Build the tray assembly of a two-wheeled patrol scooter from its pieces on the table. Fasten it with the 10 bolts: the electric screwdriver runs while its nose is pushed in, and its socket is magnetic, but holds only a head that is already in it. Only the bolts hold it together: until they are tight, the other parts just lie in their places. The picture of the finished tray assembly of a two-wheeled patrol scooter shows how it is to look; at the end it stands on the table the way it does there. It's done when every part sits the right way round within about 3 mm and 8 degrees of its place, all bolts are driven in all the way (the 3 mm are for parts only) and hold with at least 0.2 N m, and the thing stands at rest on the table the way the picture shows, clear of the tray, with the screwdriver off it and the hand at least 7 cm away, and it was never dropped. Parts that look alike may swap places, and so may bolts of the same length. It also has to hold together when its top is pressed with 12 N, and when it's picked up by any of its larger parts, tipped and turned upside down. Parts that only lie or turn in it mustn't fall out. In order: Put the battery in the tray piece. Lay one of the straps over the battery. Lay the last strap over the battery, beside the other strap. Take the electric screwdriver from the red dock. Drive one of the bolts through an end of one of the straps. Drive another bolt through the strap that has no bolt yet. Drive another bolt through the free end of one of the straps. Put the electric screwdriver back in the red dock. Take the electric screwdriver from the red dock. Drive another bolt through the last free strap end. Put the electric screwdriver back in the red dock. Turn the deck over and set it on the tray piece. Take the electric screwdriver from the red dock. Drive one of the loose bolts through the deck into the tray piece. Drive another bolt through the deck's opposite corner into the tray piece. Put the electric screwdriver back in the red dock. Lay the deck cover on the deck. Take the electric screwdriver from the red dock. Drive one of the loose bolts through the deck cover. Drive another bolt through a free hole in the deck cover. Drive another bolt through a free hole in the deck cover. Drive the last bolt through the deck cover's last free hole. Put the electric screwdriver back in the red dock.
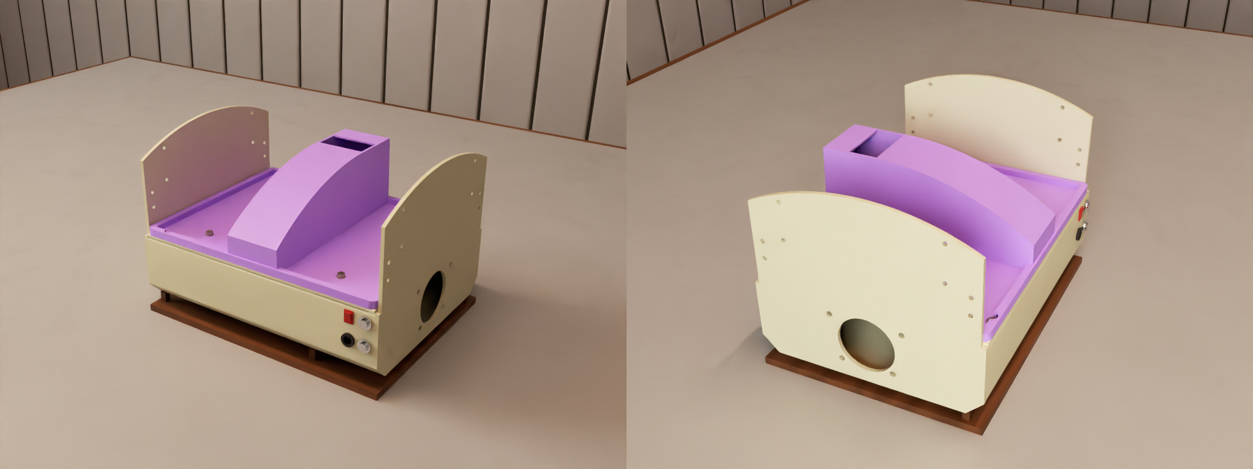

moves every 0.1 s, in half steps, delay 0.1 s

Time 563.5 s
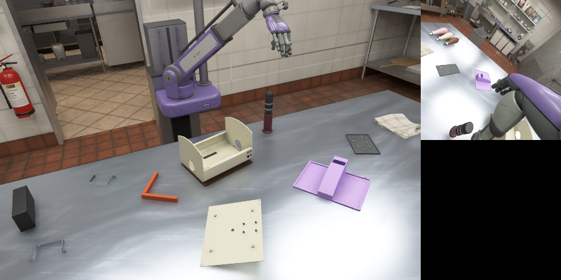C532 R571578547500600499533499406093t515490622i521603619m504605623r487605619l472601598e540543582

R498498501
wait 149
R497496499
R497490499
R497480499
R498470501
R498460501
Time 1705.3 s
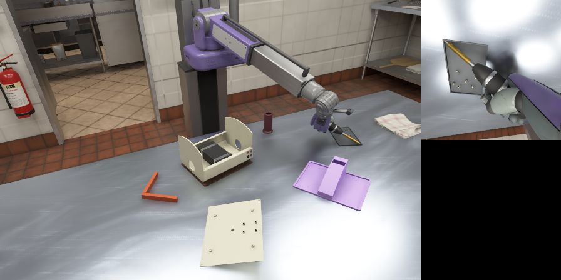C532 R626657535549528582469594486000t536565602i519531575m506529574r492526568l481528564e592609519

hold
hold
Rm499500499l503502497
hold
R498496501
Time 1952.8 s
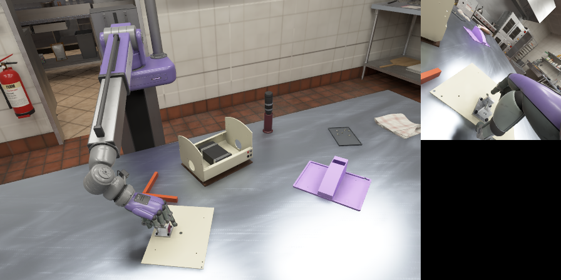C532 R455663403517599496597483485042t515506622i515589622m506537587r491531578l482532570e417611428

Rt502534493i503465497m500498496r500499496
Rt499492500i499508499m500501502r500501502l500501502
R498498501t499482501i498515499l500501502
R498498501t499480501i498517498l500501502
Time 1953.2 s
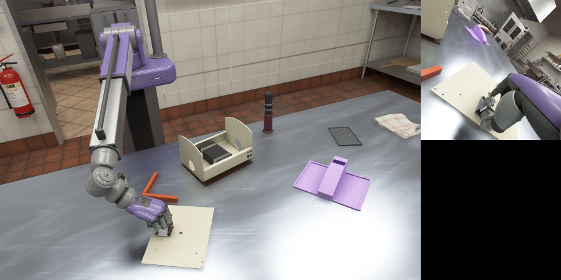C532 R456664403516599496597483485028t515516621i516581623m506536585r492531578l482532569e417613428

Rt500491501i500507500l500501502
Rt500499500i500500501
Rt500502500i500497501
Rt500502500
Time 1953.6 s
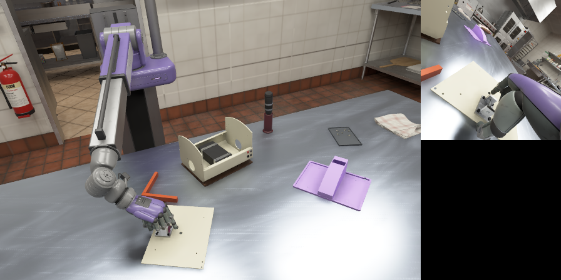C532 R456665403516599496597483485040t515508622i515588622m506537586r492532579l482532570e417613428

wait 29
Rt500498500i500498500
Rt500502500i500494500
Ri500496500
Rt500504500i500495500
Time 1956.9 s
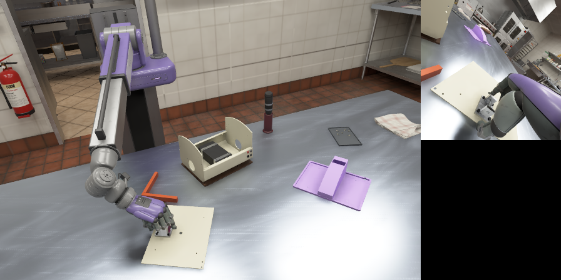C532 R456664403516599496597483485035t515510622i515582623m506537586r492532579l482532570e417613428

Rt500503500i500493500
Ri500493500
Rt500503500i500494500
Rt500503500i500496500
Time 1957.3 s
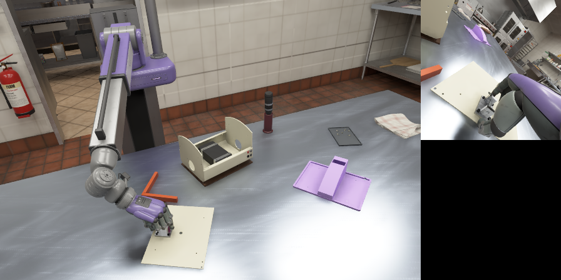C532 R456664403516599496597483485028t515513622i515575623m506537586r492532579l482532570e417613428

Rt500504500i500501500
Rt500504500i500502500
Rt500504500
Rt500504500
Rt500504500
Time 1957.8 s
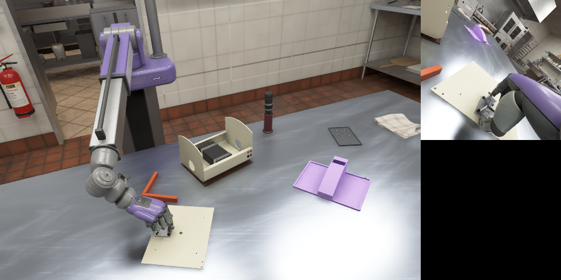C532 R456664403516599496597483485023t515518622i515576623m506537586r492532579l482532570e417613428

Rt500504500
Rt500504500
Rt500504500
Rt500504500
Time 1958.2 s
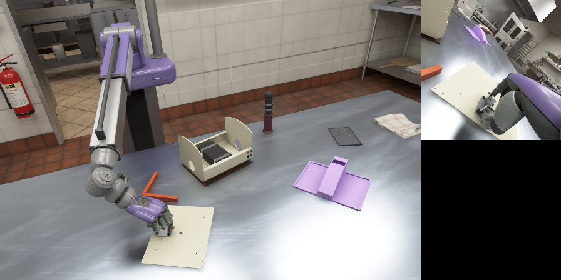C532 R456664403516599496597483485018t515524622i515576623m506537586r492532579l482532570e417613428

Rt500505500
hold
Rt501510497i501489499m500499499r500499498l500500499
Rt502522492i502476496m500498496r500499496l501499496
Rt503533485i504466491
Rm500498496r500499496l502499496
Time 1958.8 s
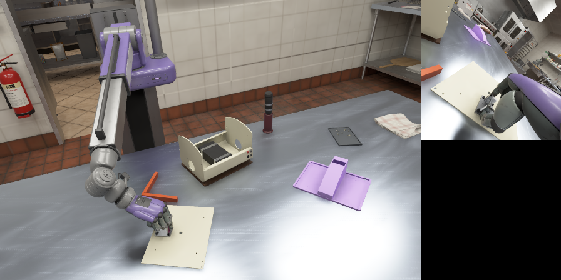C532 R456664403516599496597483485015t515525622i514573623m507535583r492531576l483532567e417613428

Rt504535484i505468491m500498496r500499496l501499496
Rm500498496r500499496
Rm500499496r500499496l501499496
Rm500499496r500499496l501500496
Rm500499496r500499496
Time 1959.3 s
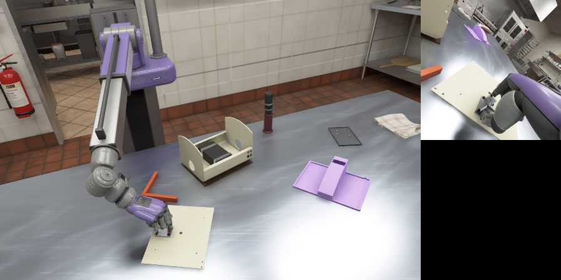C532 R456664403516599496598484485013t515525622i514573623m507533577r492529570l484530560e417613428

Rm500499496r500499496l500500497
Rm500499496r500499496l500500498
Rm500500496r500500496
Rr500500496l500501499
Rm500501497
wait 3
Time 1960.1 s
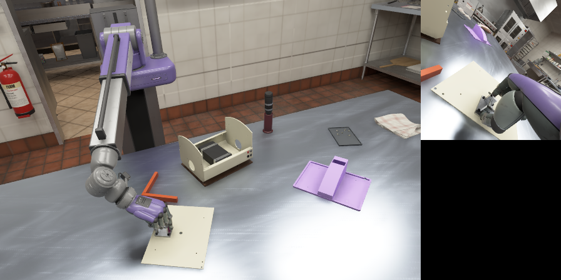C532 R456664403516599496597484485013t515525623i514573623m507533570r492528564l483531556e417613428

hold
hold
hold
hold
hold
hold
Rt503534485
hold
hold
hold
hold
hold
hold
hold
Ri505468491
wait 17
Rt502535485
hold
hold
hold
hold
hold
hold
hold
hold
hold
hold
hold
Ri505467491
hold
hold
Rt502535484
R498494501
R498488501499500498500
R498476501
R499468503t503532486
R499466503
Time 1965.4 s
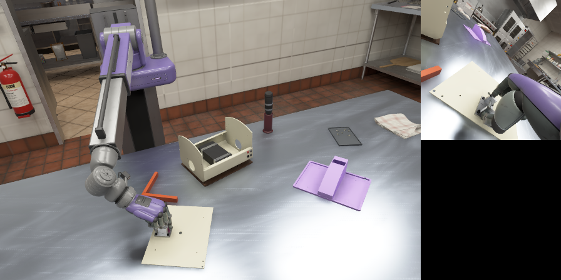C532 R456662403516599496597484484011t512527622i514572623m507533570r492528564l483531556e417610429

R499468503t506532486
hold
R498488501501500496500
hold
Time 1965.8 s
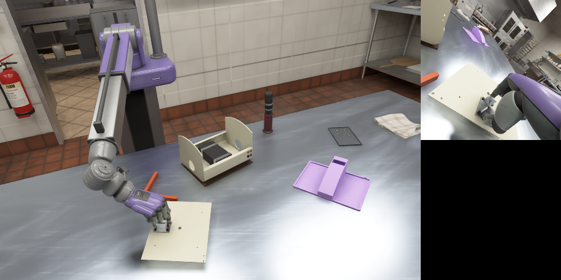C532 R456658403516599496598484485011t512527622i514572623m507533570r492528564l483531556e417607429

Rt506532486
hold
hold
hold
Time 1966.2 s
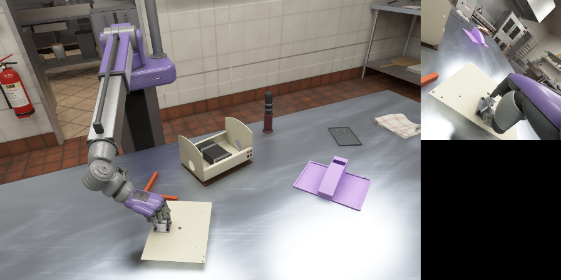C532 R456658403516599497597483484011t513526622i514572623m507533570r492528564l483531556e417607428

hold
hold
Rt506532486
hold
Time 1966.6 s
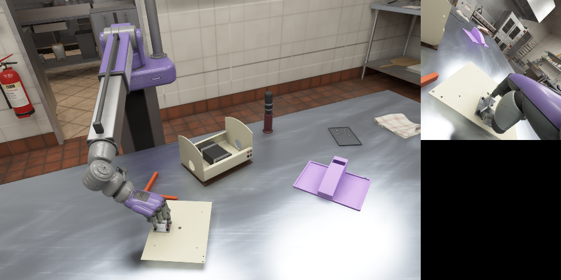C532 R456658403516599497597483484011t513526622i515572623m507533570r492528564l483531556e417607428

hold
hold
hold
hold
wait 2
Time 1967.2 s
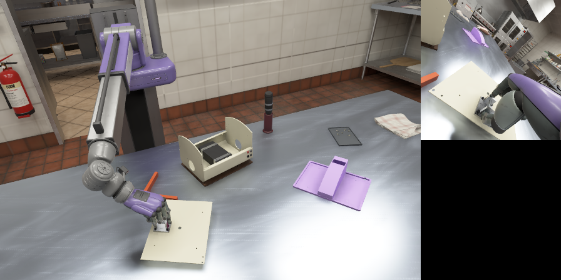C532 R456658403516599497597483484011t514526622i515572623m507533570r492528564l483531556e417607428

hold
Ri505469491
hold
hold
Rt506532486i499468490
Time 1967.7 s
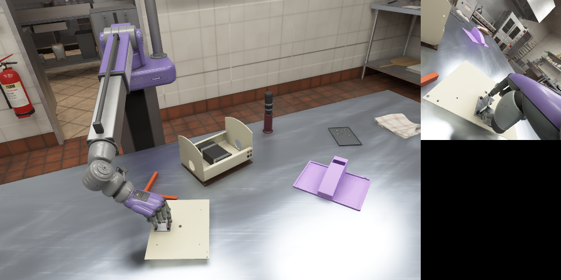C532 R456658403516599497597483484010t512527622i522572623m507533570r492528564l483531556e417607428

Rt509532486
Rt513532486
Ri506469491
Rt503533485i505469491
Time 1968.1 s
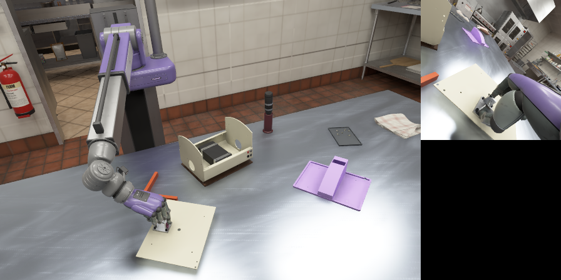C532 R455658403516599497597483484011t521526622i515572623m507533570r492528564l483531556e417607428

Rt499533486
Rt497533486
Rt498532486
Rt499532486
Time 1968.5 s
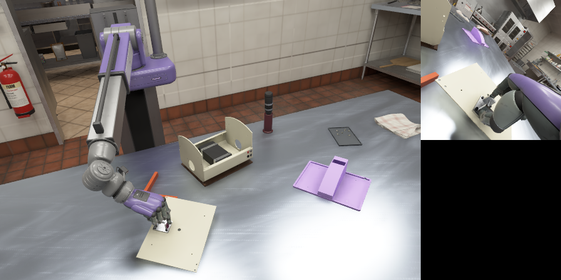C532 R456658403516599497597483484011t518527622i514572623m507533570r492528564l483531556e417607428

hold
hold
hold
hold
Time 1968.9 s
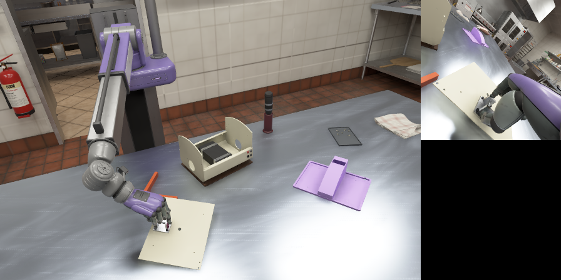C532 R456658403516599497597483484011t517527622i514573623m507533570r492528564l483531556e417607428

hold
hold
Ri505468490
hold
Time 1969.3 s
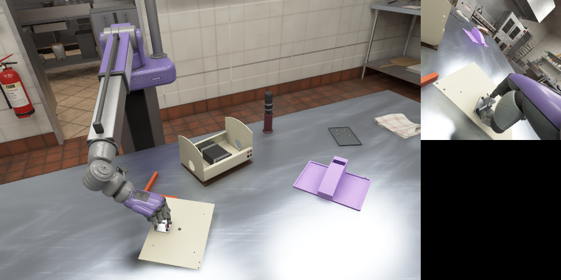C532 R456658403516599497597483484011t517527622i514573623m507533570r492528564l483531556e417607428

Rt501531486
hold
hold
hold
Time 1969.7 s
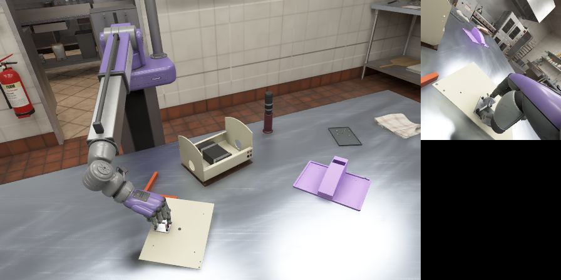C532 R456658403516599497597483484011t515527622i514573623m507533570r492528564l483531556e417607428

hold
hold
hold
hold
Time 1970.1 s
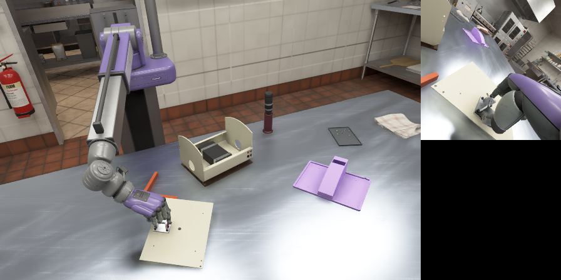C532 R456658403516599497597483484011t515527622i514573623m507533570r492528564l483531556e417607428

hold
Rt503531487
hold
hold
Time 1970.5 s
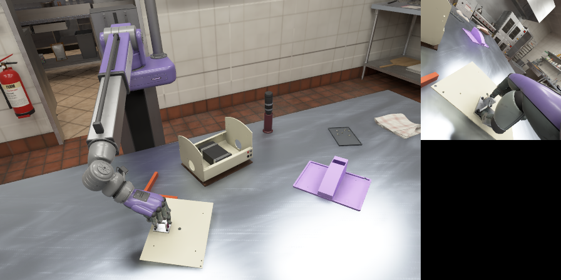C532 R456658403516599497597483484011t515527622i514572623m507533570r492528564l483531556e417607428

hold
hold
Ri505467491
hold
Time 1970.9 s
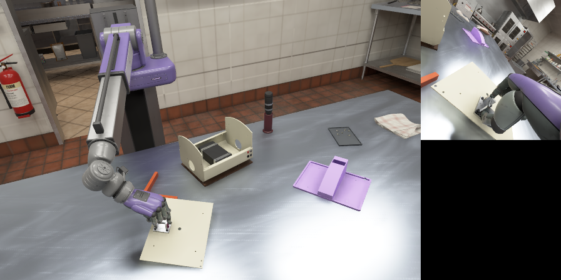C532 R456658403516599497597483484011t515527622i514573623m507533570r492528564l483531556e417607428

Rt502531487
Rt503532486i506467490
hold
Rt503532487
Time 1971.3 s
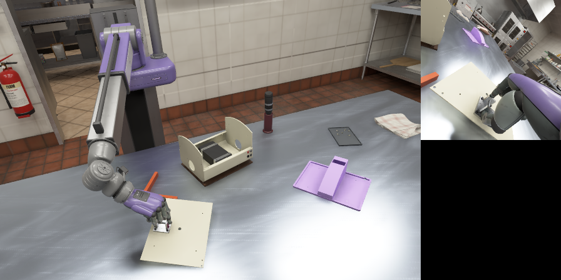C532 R456658403516599497597483484011t513527622i522572623m507533570r492528564l483531556e417607428

Rt504531487
Rt511530488
Rt516531487
Rt517531487i495469489
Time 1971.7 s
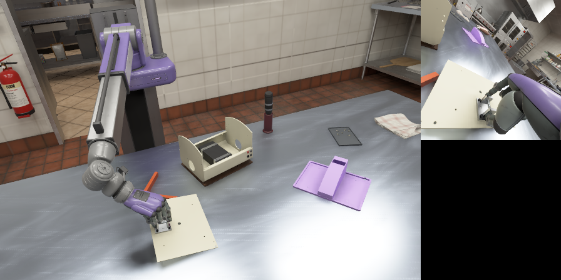C532 R456658403516599496597483485009t507528621i525570623m507533570r492528564l483531556e417607429

Rt517531487i495468489
hold
Rt515532486
Rt515534485i504471491
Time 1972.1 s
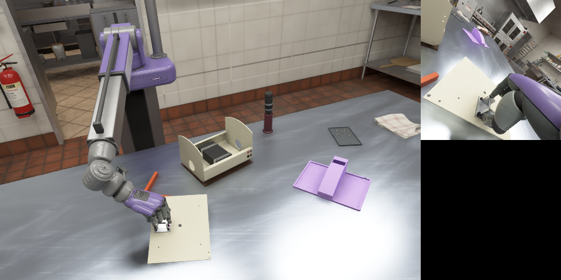C532 R456658403517599497597483485011t522526622i514571623m507533570r492528564l483531556e417607428

Rt501534486i505471492
Rt492531487i505471491
Rt490530488i504469491
Rt491530487
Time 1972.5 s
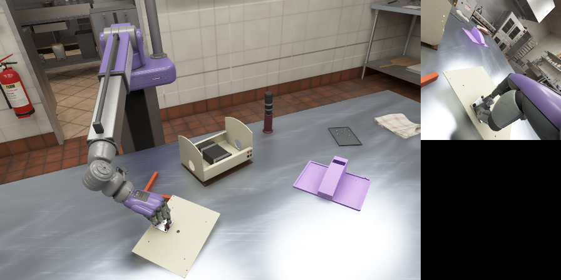C532 R455658403516599497597483484010t526528622i515572623m507533570r492528564l483531556e417607428

hold
hold
Rt499530487i506467490
hold
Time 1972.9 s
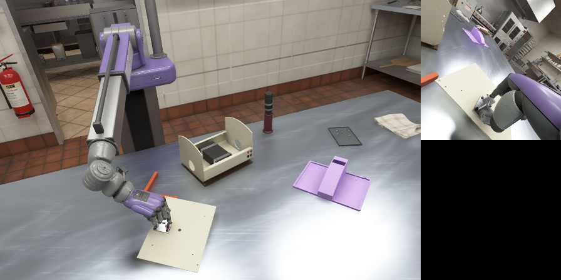C532 R456658403516599497597483484011t519528622i516574623m507533570r492528564l483531556e417607428

Ri503466490
Ri497466489
Rt511530487
Rt514531487i504468490
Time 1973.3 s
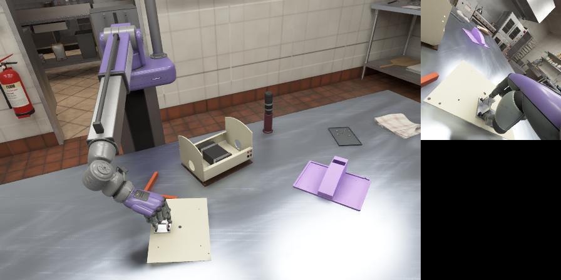C532 R456658403516599497597483485011t514527622i518573623m507533570r492528564l483531556e417607428

Rt507532486i502467490
hold
Rt504532486
hold
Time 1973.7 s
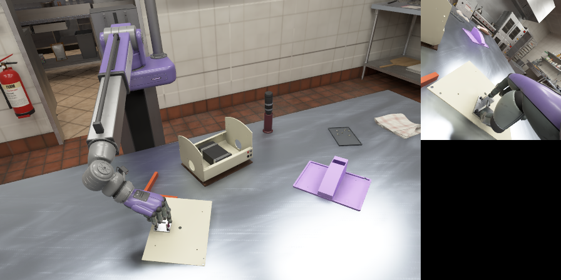C532 R456658403516599497597483485011t517527622i518572623m507533570r492528564l483531556e417607428

hold
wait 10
Rt505532486
hold
hold
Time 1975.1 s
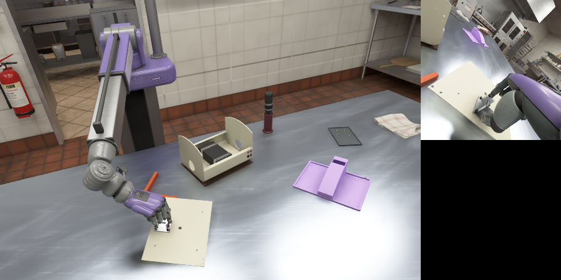C532 R456658403516599497597483484011t518527622i518572623m507533570r492528564l483531556e417607428

hold
hold
hold
hold
hold
hold
hold
hold
hold
Rt504532487
hold
hold
hold
hold
hold
hold
hold
hold
hold
hold
hold
hold
hold
hold
hold
hold
hold
hold
Rt504531487
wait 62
Rt504530488
hold
hold
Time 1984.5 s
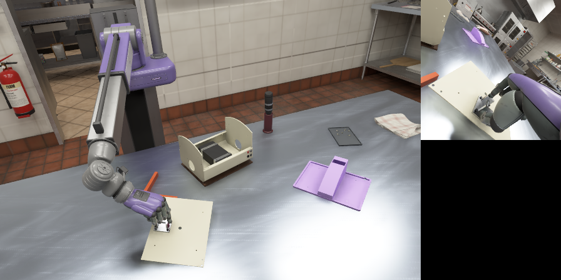C532 R456658403516599497597483485011t518526622i518572623m507533570r492528564l483531556e417607428

hold
Rt503531488
hold
hold
Rt503531487
hold
hold
hold
hold
hold
hold
hold
hold
hold
hold
hold
hold
hold
hold
hold
hold
hold
Rt503531488
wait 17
Rt502531488
hold
hold
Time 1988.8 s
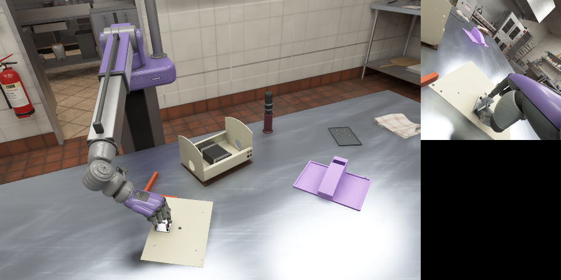C532 R456658403516599497597483484012t518526623i518572623m507533570r492528564l483531556e417607428

hold
Rt504531488
R499490503
R499486503
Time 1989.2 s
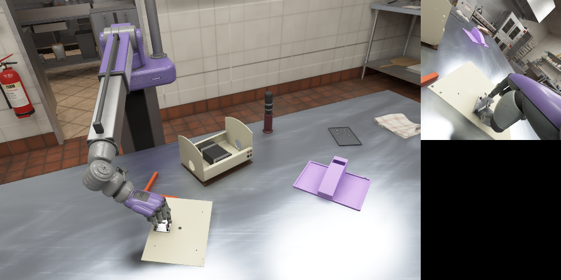C532 R456658403516599497597483484012t517526623i518572623m507533570r492528564l483531556e417607428

R499482503
R498478501
R498474501
R498474501
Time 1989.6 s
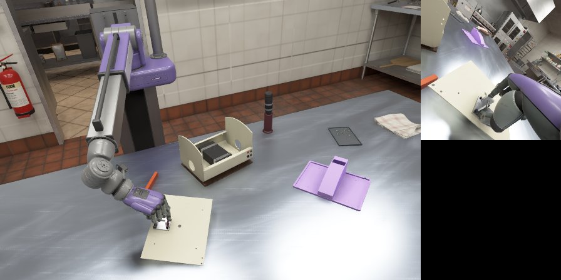C532 R455655403516599497597483484012t518526623i518572623m507533570r492528564l483531556e417605429

R499478503
R499484503
R499488503
hold
